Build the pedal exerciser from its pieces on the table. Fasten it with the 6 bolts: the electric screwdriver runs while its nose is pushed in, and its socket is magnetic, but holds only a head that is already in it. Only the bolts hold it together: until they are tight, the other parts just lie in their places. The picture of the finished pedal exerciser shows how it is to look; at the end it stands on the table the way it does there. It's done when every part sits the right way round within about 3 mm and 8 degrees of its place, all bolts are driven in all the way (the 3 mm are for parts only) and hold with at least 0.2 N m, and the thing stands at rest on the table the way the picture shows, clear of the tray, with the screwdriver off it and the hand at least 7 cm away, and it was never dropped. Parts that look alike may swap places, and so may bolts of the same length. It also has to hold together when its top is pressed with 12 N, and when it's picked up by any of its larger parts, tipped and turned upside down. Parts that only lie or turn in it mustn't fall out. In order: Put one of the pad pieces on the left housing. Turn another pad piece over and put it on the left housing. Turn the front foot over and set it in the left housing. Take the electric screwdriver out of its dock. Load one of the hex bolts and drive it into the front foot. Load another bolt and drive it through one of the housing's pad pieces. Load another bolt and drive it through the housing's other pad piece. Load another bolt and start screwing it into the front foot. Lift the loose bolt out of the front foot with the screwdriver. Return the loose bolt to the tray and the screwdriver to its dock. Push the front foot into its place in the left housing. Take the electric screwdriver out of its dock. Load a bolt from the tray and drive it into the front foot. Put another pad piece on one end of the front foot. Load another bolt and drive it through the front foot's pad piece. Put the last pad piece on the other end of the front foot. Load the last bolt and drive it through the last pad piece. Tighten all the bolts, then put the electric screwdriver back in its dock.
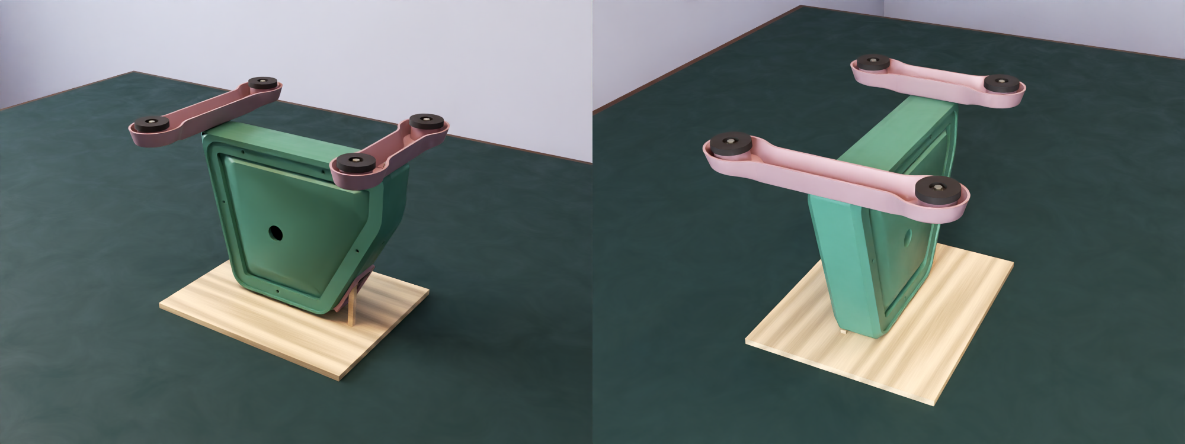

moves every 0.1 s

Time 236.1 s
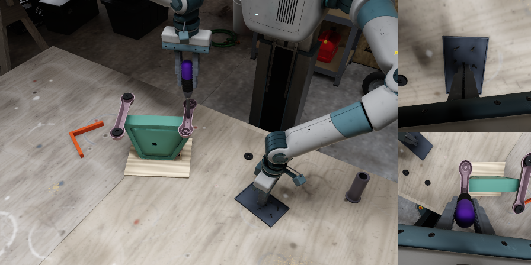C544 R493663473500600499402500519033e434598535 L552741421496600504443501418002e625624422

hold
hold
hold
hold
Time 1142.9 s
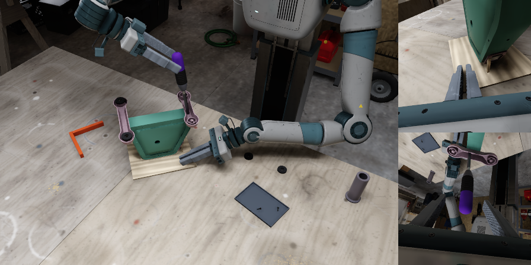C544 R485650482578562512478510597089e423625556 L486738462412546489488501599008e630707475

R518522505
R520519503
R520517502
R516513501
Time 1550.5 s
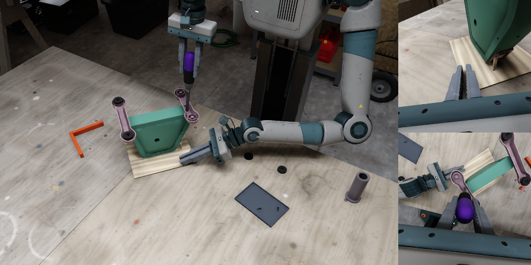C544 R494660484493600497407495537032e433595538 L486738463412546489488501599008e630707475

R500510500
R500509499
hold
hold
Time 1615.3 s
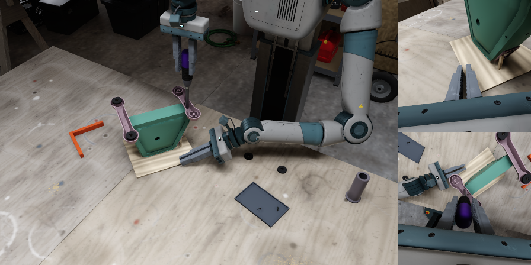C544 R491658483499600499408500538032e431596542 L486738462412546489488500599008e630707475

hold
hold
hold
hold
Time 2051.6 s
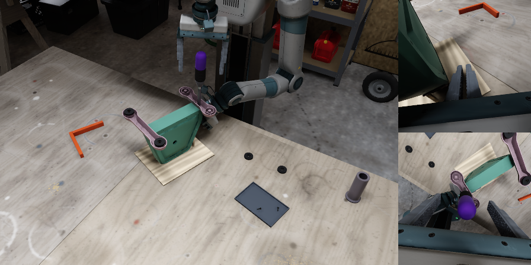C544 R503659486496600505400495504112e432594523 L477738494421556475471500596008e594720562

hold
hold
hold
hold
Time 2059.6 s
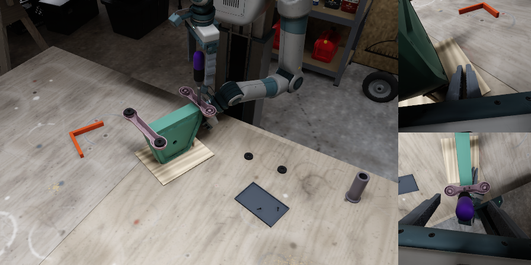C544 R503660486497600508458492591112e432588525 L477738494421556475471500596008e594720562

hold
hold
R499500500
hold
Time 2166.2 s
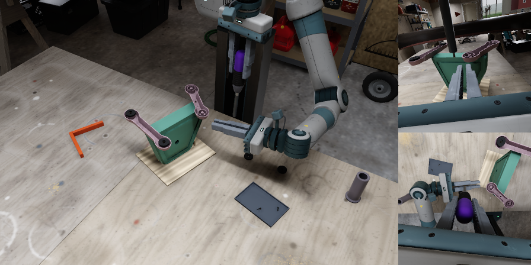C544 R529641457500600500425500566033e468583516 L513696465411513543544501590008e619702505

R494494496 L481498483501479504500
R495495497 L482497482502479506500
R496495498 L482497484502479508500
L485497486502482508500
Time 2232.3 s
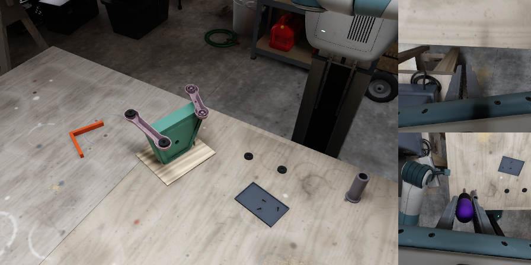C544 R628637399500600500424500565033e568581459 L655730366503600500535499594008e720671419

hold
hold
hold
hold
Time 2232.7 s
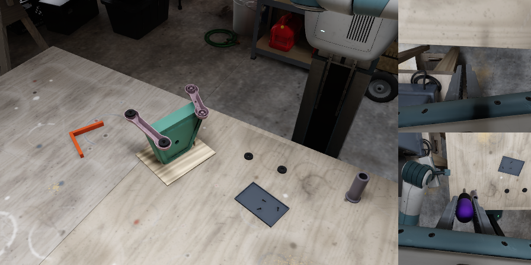C544 R628637399500600500424500565033e568581459 L655729367503600499535500594008e720671419

hold
hold
hold
hold
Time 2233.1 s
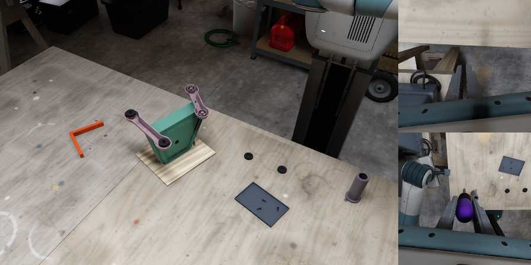C544 R629637399500600500424500565033e568581459 L655730366503600500535499594008e720671419

hold
hold
hold
hold
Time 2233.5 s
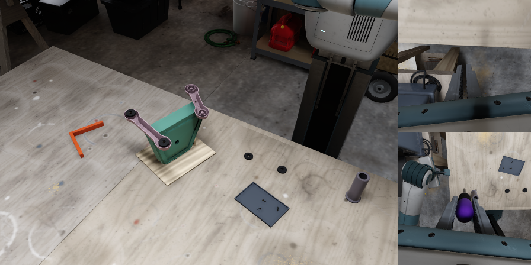C544 R628637399500600500424500565033e568581459 L655729366503600500535499594008e720671419

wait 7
R499499503
R499502506
R498506510
R497513517
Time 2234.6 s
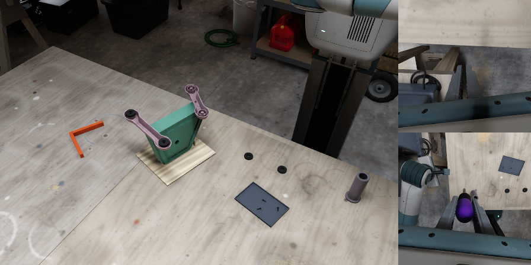C544 R628638400500600500424500565033e567582459 L655729366503600500535499594008e720671419

R495520525499500500500
R493527534499500501500
R492533540
R492539545500500501500
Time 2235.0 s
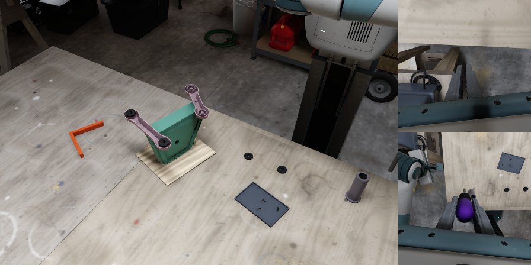C544 R627645406499600498424501565033e558584459 L655729366503600500535499594008e720671419

R492543544
R493543540500500501500
R494540533
R496534524
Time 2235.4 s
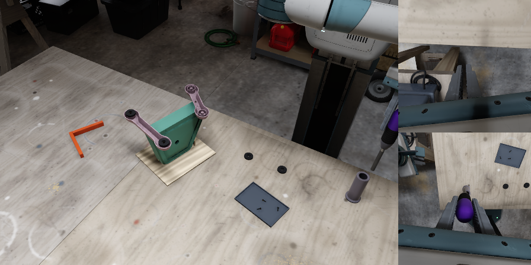C544 R625658419498600498424500565033e549589460 L655729366503600500535499594008e720671419

R497527517500500500500
R498519509
R498511505
R499505502
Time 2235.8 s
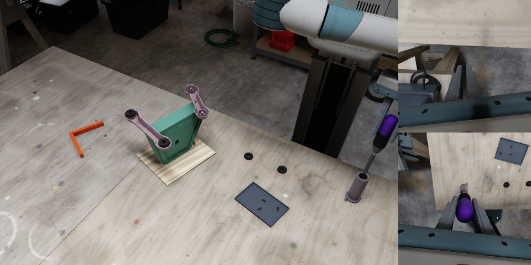C544 R624667424498600498424500565033e547593459 L655729366503600500535499594008e720671419

hold
hold
hold
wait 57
R501500504
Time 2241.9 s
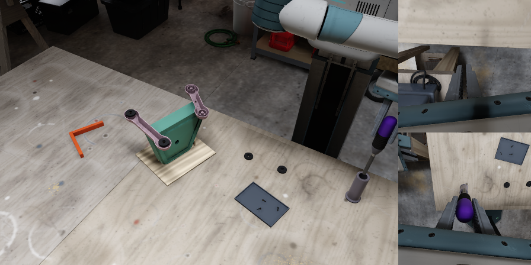C544 R624668424498600498424500565033e547594459 L655729366503600500535499594008e720671419

R502501506
R505506510
R508512512
R509521513
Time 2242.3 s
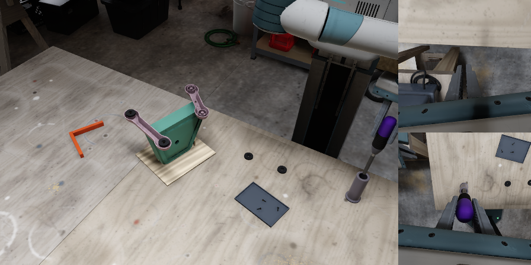C544 R625671426498600497424500565033e547594459 L655729366503600500535499594008e720671419

R509530512
R506538509
R504545505
R501547504
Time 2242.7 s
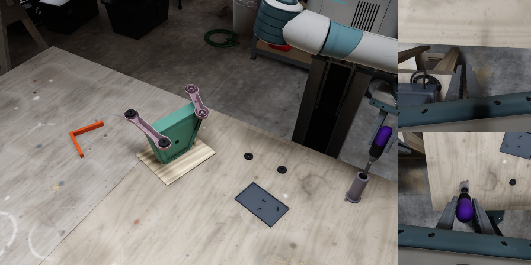C544 R627684428498600498424500565033e549601457 L655729366503600500535499594008e720671419

R499547504
R498541504
R499533503
R500523502
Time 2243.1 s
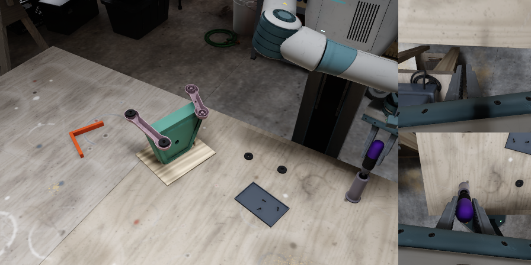C544 R627697429498600498424500565033e549610456 L655729366503600500535499594008e720671419

R500514501
hold
hold
R500499502
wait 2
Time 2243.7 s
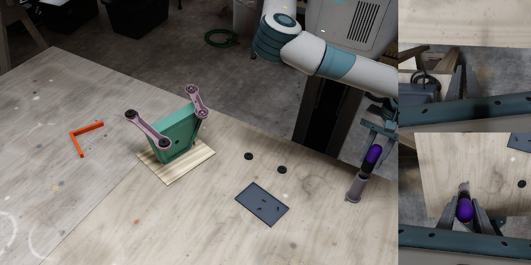C544 R627700429498600498424500565033e550612456 L655729366503600500535499594008e720671419

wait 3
R499500501
R500502501
R500504501
R500504501
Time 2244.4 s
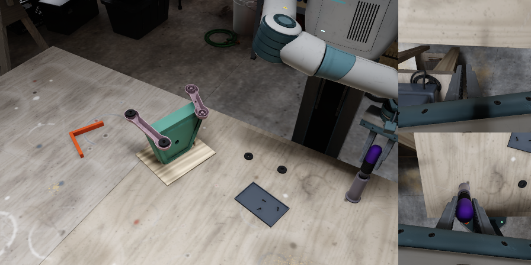C544 R627701429498600498424500565033e550613456 L655729366503600500535499594008e720671419

R500505501
R500505501
R500505501
R500505502
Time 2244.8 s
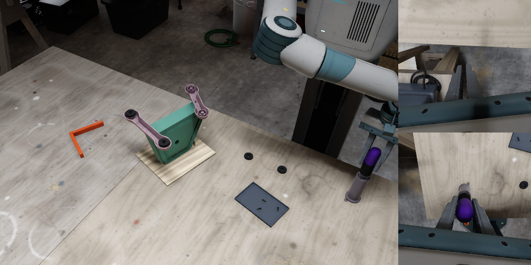C544 R627703428498600497424500565033e550614456 L655729366503600500535499594008e720671419

hold
R500498502500500500500
hold
hold
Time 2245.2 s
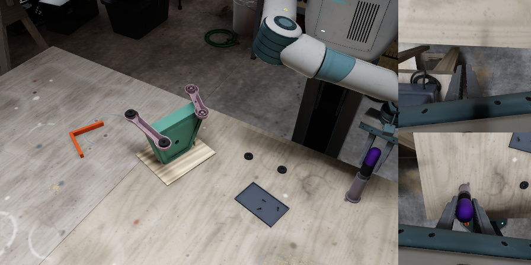C544 R627703428498600497424501565033e550614456 L655729367503600500535499594008e720671419

hold
hold
hold
R500499502500500500529
hold
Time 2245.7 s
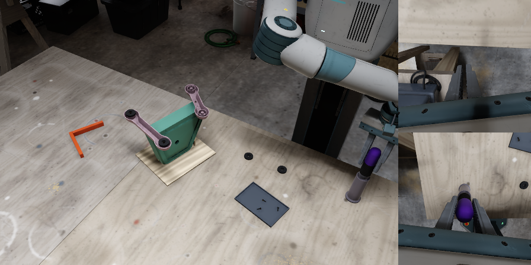C544 R627703428498600497424500565035e550614456 L655729366503600500535499594008e720671419

hold
R499499501
hold
hold
hold
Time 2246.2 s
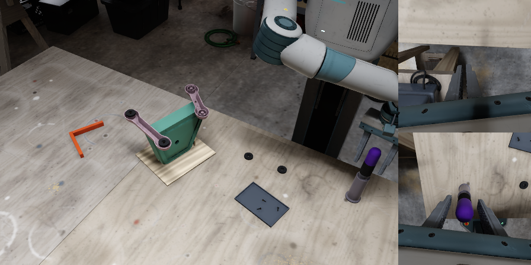C544 R627703428498600497424500565062e550614456 L655729366503600500535499594008e720671419

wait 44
R500498501
R500496501
R500492501
R500488502
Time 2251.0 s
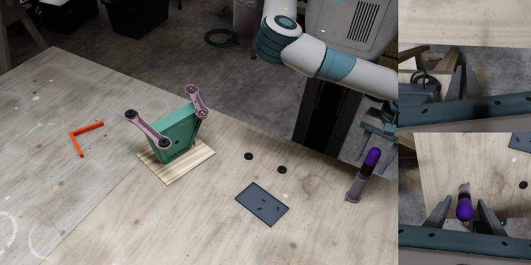C544 R627701428498600497424500565062e550613456 L655729366503600500535499594008e720671419

R500483502
R500478502
R500475501
R499473500
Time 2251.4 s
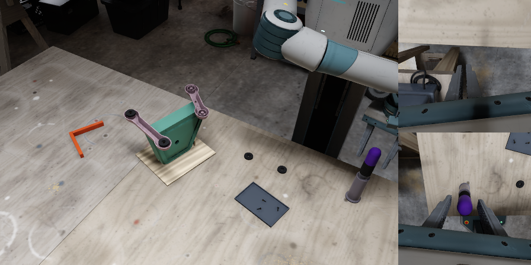C544 R627695428498600497424500565062e550610456 L655729366503600500535499594008e720671419

R499473500
R498474501
R499473501
R499474502
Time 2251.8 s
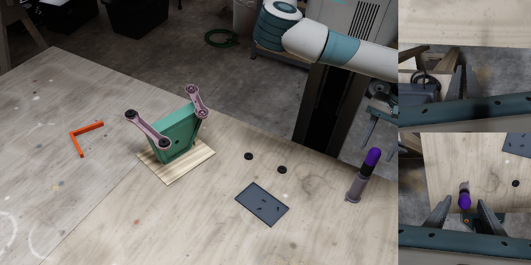C544 R627687428498600497424500565062e549605457 L655729366503600500535499594008e720671419

R499474502
R498474502
R494476503
R487479504500500500508
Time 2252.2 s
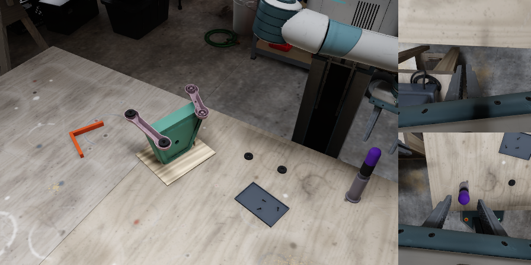C544 R626679428498600497424500565064e548600458 L655729366503600500535499594008e720671419

R477483507
R466488510
R454493512500501499500
R444498514
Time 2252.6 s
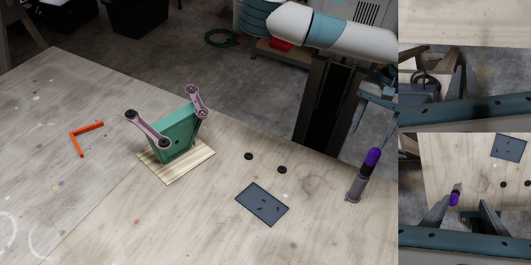C544 R616676431498600497424501565070e539598461 L655729366503600500535499594008e720671419

R436501514501502499500
R431503515501502500500
R429504517
R430504519501502500500e442502536
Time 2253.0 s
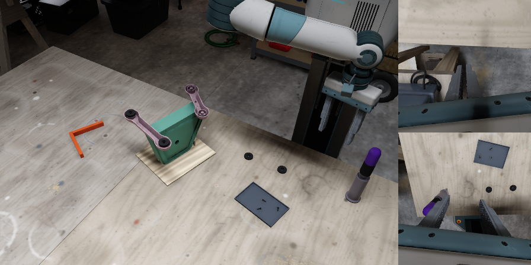C544 R594677435499600497425501567070e520598469 L655729366503600500535499594008e720671419

R431504519
R431505518501502500500
R431504517
R429503517501502501500
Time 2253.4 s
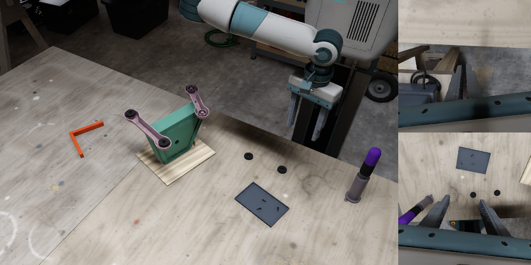C544 R576678439499600498427501568070e502599482 L655729367503600500535499594008e720671419

R429502518
R430502520500502500500e456503551
R430501521500502500500
R428499520
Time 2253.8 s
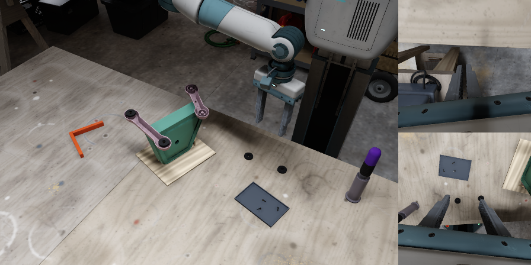C544 R554679444499600498428501569070e488601498 L655729366503600500535499594008e720670419

R428500520501502500500
R428501520
R429502518501502500500
R430503516
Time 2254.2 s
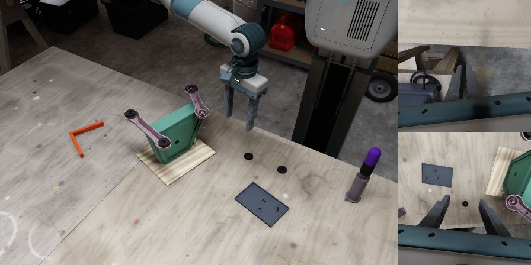C544 R528680450500600499429501571070e477602516 L655729367503600500535499594008e720670419

R430503516500502501500e482505547
R430504518500502501500
R430502518
R429500518500502500500
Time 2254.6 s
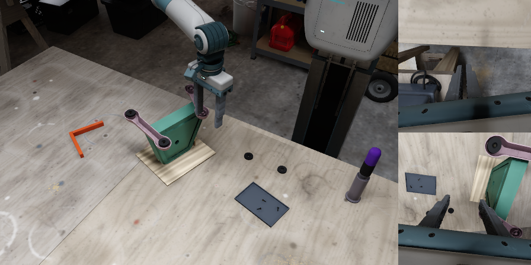C544 R506681455500600499430500572070e471604531 L655729367503600499535500594008e720672419

R429500517e491503536
R429502516500502500500
R433505516
R438508516500502501500
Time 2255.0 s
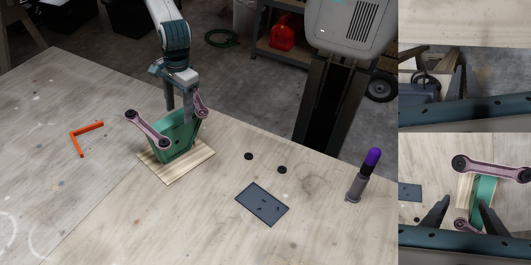C544 R485682460501600499432501573070e468606543 L655729367503600499535499594008e720671419

R447510514
R457509511
R470507508
R482505505
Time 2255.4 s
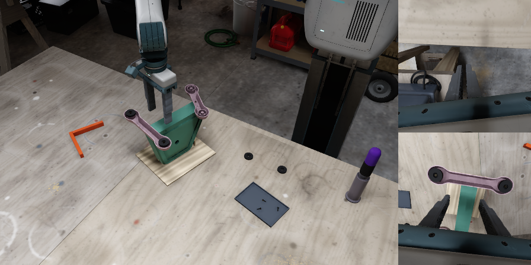C544 R471685463500600499432501574070e467608548 L655729367503600499535499594008e720671419

R492503502
hold
hold
hold
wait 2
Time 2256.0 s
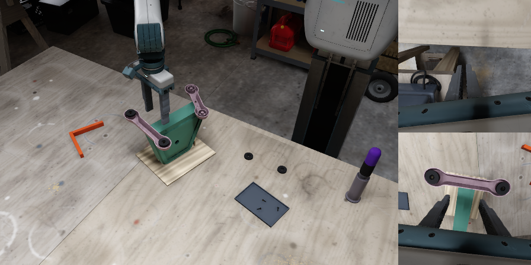C544 R470686463500600499432500574070e467609549 L655729367503600500535499594008e720671419

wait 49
R500500501
R500503501501501500500
R500508502
R501513502
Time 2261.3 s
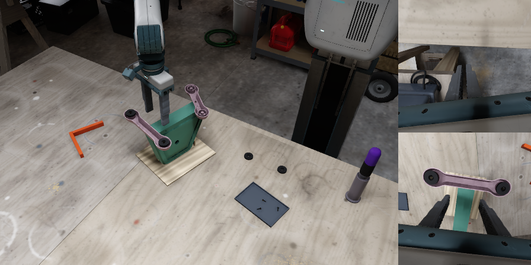C544 R470687463500600500433500574070e467609548 L655729367503600499535499594008e720671419

R501518502500501500500
R501522502
R501524502e500508496
R501525502 Le498501499
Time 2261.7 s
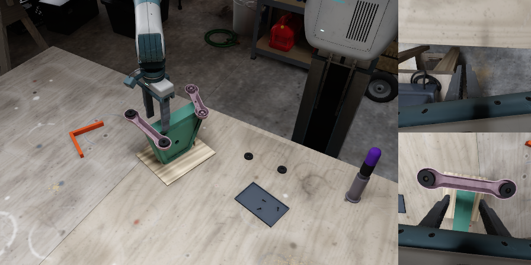C544 R470694464500600500434500575070e467612548 L655729367503600500535499594008e720671419

R500524502e500508495
R500524502
R500520501
R500516502
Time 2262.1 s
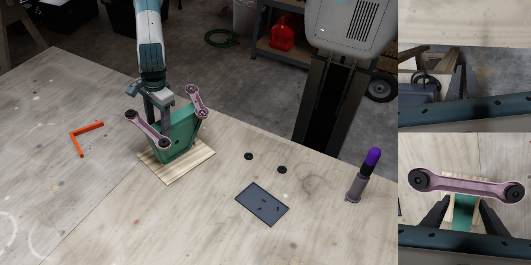C544 R470701464500600500434500575070e467614547 L655729367503600499535499594008e720671419

R500510501
hold
hold
R501500501
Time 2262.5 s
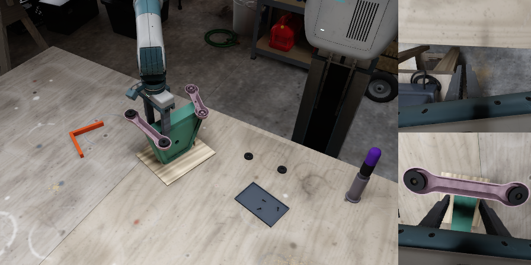C544 R470703464500600500434500575070e467616547 L655729367503600499535499594008e720671419

R501500501500500500460
R501499501500500500460
R501499501500500500460
R500499501500500500490
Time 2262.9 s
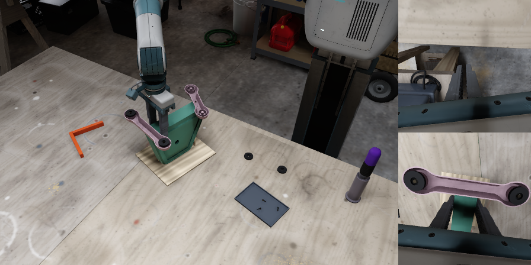C544 R470704464500600500434500575047e467616547 L655729367503600500535499594008e720671419

R501499501500500500490
R501499501500500500490
hold
hold
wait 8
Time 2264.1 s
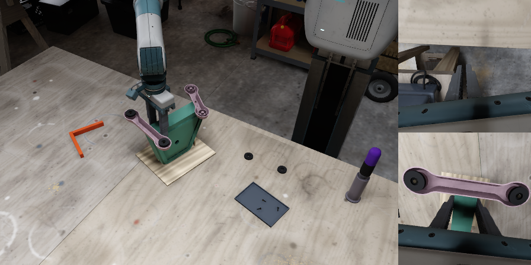C544 R470704464500600500433500575047e467616547 L655729367503600499535499594008e720671419

hold
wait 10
R500499501
hold
hold
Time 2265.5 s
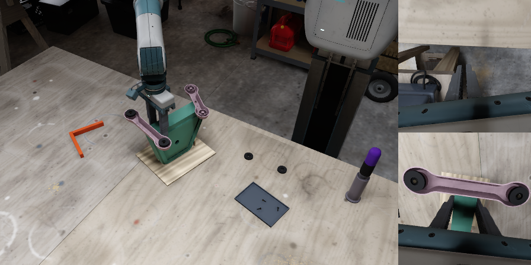C544 R470704464500600500433500575047e467616547 L655729367503600499535499594008e720671419

hold
hold
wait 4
L500497501
L500495501
